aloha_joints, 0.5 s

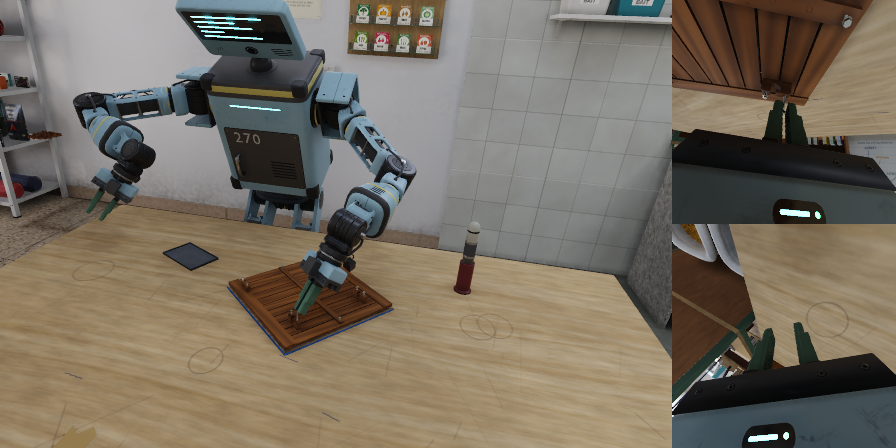R joints 104 58 -101 123 -141 93 -133, 492 -352 135, 46 -45 -77, -24 77 -59, 28. L joints 78 45 -59 68 81 -53 -32, 662 325 69, 44 -36 -82, 69 73 5, 6. Torso joints 435. Base. Camera 1441 574 646, -89 -20 -41, -24 97 4
[1.370, 0.783, -1.034, 1.195, 1.422, -0.933, -0.557, 0.05, 1.818, 1.018, -1.763, 2.141, -2.467, 1.620, -2.324, 0.25, 0.435, 0.000, 0.000, 0.000]

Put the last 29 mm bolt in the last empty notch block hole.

[1.360, 0.775, -1.033, 1.178, 1.423, -0.923, -0.572, 0.00, 1.818, 1.018, -1.763, 2.142, -2.467, 1.620, -2.324, 0.25, 0.435, 0.000, 0.000, 0.000]
